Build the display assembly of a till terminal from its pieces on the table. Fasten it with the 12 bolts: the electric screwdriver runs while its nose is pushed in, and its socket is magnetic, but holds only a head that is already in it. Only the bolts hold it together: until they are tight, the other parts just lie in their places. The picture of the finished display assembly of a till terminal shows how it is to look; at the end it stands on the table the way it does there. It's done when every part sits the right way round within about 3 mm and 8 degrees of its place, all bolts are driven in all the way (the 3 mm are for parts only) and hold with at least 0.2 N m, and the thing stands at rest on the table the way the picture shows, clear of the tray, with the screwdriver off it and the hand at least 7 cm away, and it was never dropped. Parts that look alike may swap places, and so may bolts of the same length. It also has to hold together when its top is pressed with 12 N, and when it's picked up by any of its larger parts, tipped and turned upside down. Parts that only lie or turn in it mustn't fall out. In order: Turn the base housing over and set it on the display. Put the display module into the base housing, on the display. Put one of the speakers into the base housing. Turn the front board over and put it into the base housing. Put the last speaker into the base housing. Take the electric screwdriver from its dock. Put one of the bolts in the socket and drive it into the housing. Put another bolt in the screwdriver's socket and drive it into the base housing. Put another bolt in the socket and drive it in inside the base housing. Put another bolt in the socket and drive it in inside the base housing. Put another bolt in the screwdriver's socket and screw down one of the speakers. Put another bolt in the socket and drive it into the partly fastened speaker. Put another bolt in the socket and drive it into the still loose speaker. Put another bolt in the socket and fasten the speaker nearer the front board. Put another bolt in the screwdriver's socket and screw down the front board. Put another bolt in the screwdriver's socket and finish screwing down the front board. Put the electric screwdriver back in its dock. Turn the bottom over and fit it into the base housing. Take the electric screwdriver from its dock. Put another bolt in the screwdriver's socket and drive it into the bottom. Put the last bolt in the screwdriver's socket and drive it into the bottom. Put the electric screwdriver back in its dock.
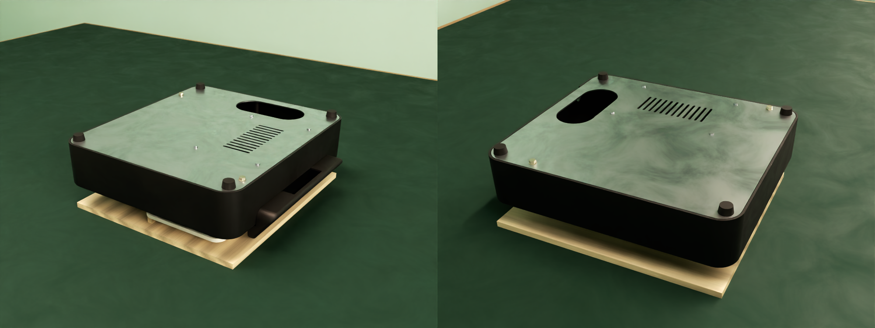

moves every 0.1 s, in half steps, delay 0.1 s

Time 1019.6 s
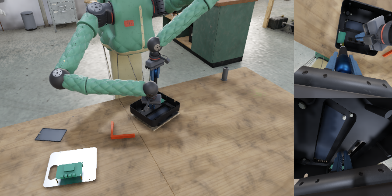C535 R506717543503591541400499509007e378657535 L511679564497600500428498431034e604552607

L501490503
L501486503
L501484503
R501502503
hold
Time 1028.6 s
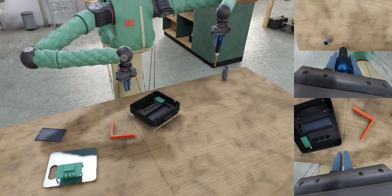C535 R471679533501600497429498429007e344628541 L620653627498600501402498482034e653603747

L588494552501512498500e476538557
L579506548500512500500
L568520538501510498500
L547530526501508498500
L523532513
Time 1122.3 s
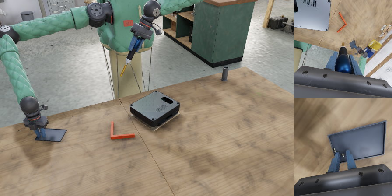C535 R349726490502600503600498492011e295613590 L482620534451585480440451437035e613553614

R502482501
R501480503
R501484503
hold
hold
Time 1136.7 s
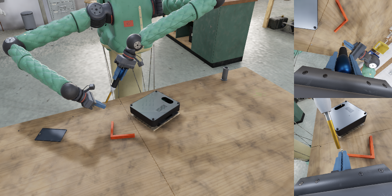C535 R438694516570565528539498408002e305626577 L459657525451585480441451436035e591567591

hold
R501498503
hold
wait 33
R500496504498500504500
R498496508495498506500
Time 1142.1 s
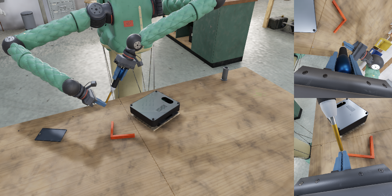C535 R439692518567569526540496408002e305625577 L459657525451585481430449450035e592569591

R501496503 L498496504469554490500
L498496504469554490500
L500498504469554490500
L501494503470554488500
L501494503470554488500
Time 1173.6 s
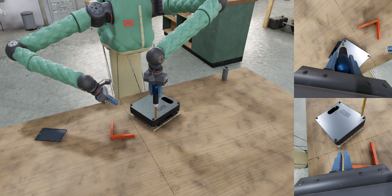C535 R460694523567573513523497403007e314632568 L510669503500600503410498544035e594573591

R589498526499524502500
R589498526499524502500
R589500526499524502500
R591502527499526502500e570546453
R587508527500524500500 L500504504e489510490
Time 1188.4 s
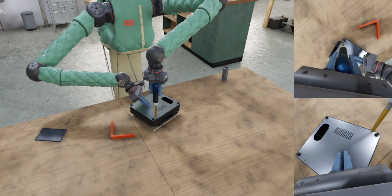C535 R500705533566574490490497401007e340654553 L510667503500600503410498544035e593572591

R486476502501502503500 L500470504497498501500
R470458499503504503500 L495448511498492504500
R443454496506508505500 L486428520497482507500
R419466489512514508493 L476422533496470514500e511472518
R406486483517520510500e443452529 L465428543495456520500
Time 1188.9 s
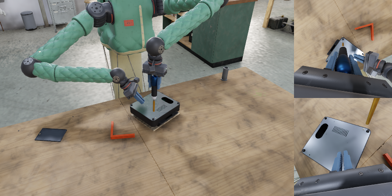C535 R487697531563577490483501401007e330645557 L507654506494600500405494532035e597564595

R400500478519522511500 L458436547495448524500
R399508475516522512500 L458438547499446526500
R398512477516524512500 L460442548501448527500
R401506476516524512500 L459440545503450528500
R400506478516524512500 L458440547504450528500
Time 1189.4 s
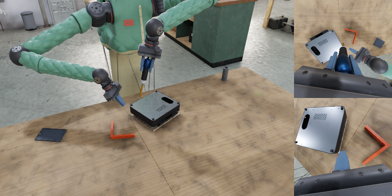C535 R462699525553584491463513408000e316635566 L497639517475596491404474489035e603557603

R396506476516526514500 L458438549508448530500
R400504478514524513500 L460438548510452531500
R398506477514526513500 L462442544510456531500e511480525
R402508479512526512500e474468528 L469450539508464526500
R398508477512526512500 L478462529507472519500
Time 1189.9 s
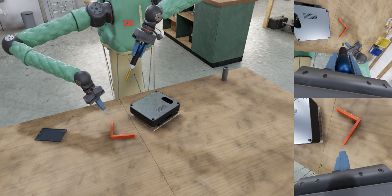C535 R434701518541591492440520423000e304623578 L485624530455587482430453447035e609548613

R399504475511526514500 L484474519506482511500
R400508478511526514500 L492484512505490509500
R398506477511526514500 L497490507
R396504476509528513500 L502494505501498503500
R396504476509528513500
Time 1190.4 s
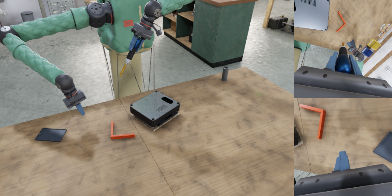C535 R403704510527596494419519445000e295612590 L482620533450584480441450437035e610545616

R396504478507528514500
R399506480507528514500
R399506480507528514500 L501496503
R398506477507528514500
R396504476505528513500
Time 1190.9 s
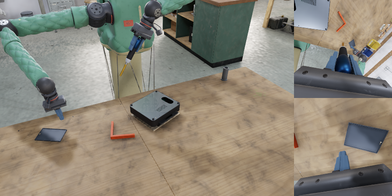C535 R374707503513599495405511470000e292605596 L482620534450584480441450437035e610545616

R396504476504528515500
R396506476502528514500
R406516479503526512500
R428536484501520512500
R450550490500514509500
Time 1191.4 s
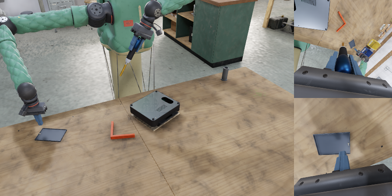C535 R349711497501600497400501493000e291603599 L482620534450584480441450437035e610545616

R476546495
R492532498499502502500
R501518503
R503508503
R503502503
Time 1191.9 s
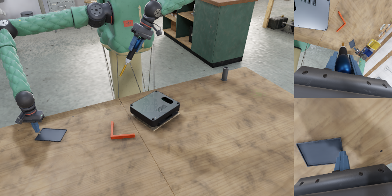C535 R344721496498600497400498498000e292606596 L482620533450584480441450437035e610545616

hold
hold
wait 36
R501498503
R501504503
R501510503
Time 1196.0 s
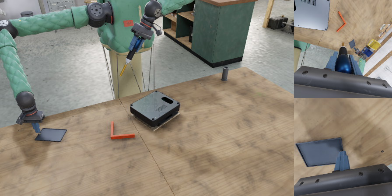C535 R344722496498600497400498498000e292607596 L482620533450584480441450437035e610545616

R501510503
R504506502
R510500498
R515498496
R517498497
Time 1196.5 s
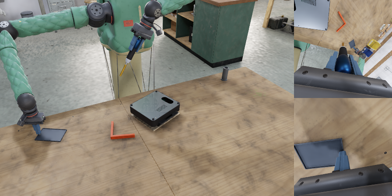C535 R346724495498600497400498498000e293609594 L482620534450584480441450437035e610545616

R518498495
R517498497
R517500497
R512498497
R509498500
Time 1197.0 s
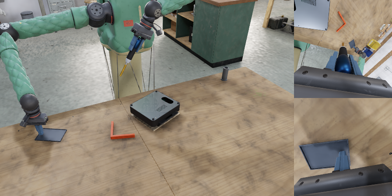C535 R350724494498600497400498498000e294611592 L482620534450584480441450437035e610545616

hold
R504494502
R501482503
R501466503500500500540
R501456503500500500540
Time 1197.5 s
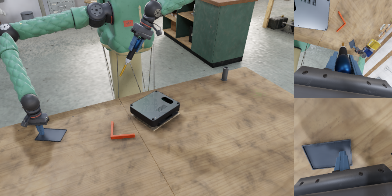C535 R351722493498600497400498498000e294610593 L482620533450584480441450437035e610545616

R500452504500502500540
R499446502500502500540
R500444500500500500528
R501456503
R501470503
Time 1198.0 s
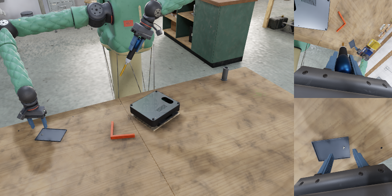C535 R351710493498600497400498498060e292606596 L482620534450584480441450437035e610545616

R501480503
R501486503
hold
hold
hold
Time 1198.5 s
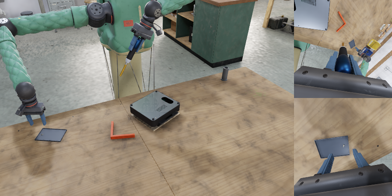C535 R351706493498600497400498498060e292604597 L482620533450584480441450437035e610545616

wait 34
R501496503500502500460 L499496502
R502498505500514500460 L494506489504502500500
R503504508500528500460 L489518471513504500500
R502512510499542502466 L481532450522506501500
R503522512499552502500 L474540433526506501500
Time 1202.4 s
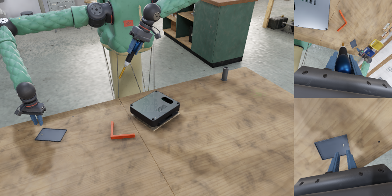C535 R351708495497600498402498518020e292605597 L479624527449586490439456434035e606552608

R503540512498550499500 L472544427527506499500
R503556512498540499500 L471544429529508500500
R502552510500524500500 L470540436527508499500
R502538505500510500500 L473538439524506500500
R500520504 L482526454518504499500
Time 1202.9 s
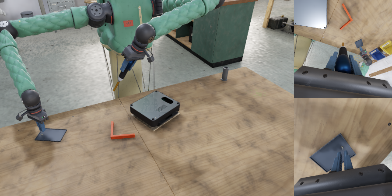C535 R351721496497600499412498547008e293608594 L471638507450585517434476429035e587571588

R500508504 L488516473513502501500
R501500503 L493508486508502502500
L499502493
L499498497
hold
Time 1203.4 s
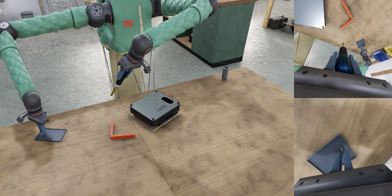C535 R351723496497600498412498547008e293609594 L469641502450584523433480428035e580576583

hold
hold
L503496503502500501500
hold
L503494503500500500500
hold
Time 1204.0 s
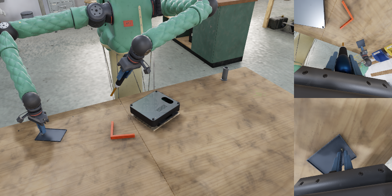C535 R351723496497600498412498547008e293609594 L469641502450583524433481428035e580576583

hold
L500496504
R501496503
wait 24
R501498503
R501504503500496500500
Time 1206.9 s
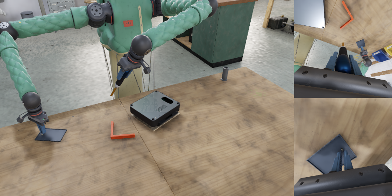C535 R351723496497600498412498547008e293609594 L469641502451584524433481428035e580576583

R501510503500494500500
R501510503
R501508503
hold
R501498503500498500492
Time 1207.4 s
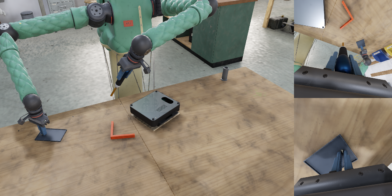C535 R351726496497600498411498545008e293610593 L469641502451584524433481428035e580576583

hold
hold
hold
hold
hold
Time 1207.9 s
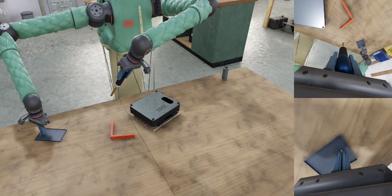C535 R351726496497600498410498544002e293610593 L469641502451584524433481428035e580576583

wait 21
R501486503
R503466503498500499500
R519444507495492496500
R542432513493478490500
R565440521490464484500 L503494503
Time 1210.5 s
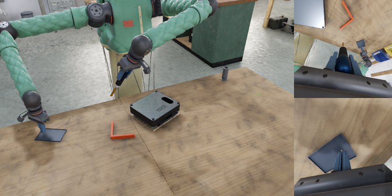C535 R354718497500600496408501539002e292605596 L469641502451584524433481428035e580576583

R585462526485454480500
R599476528480448477500
R604484528478446477500
R604484528474446479500
R602482527472448480500
